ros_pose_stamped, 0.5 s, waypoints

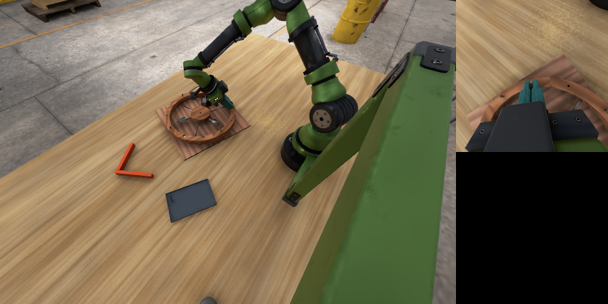R 358 -1 57, -34 -47 -82, -74 66 -8, 6. Camera 23 444 534, 34 -44 -83, -79 -61 0
pose: {position: {x: 0.3577, y: -0.0011, z: 0.0568}, orientation: {x: 0.378, y: -0.875, z: 0.157, w: 0.260}}
gripper: {position: 0.0060}

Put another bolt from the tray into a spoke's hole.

pose: {position: {x: 0.3577, y: -0.0013, z: 0.0542}, orientation: {x: 0.378, y: -0.875, z: 0.157, w: 0.259}}
gripper: {position: 0.0050}
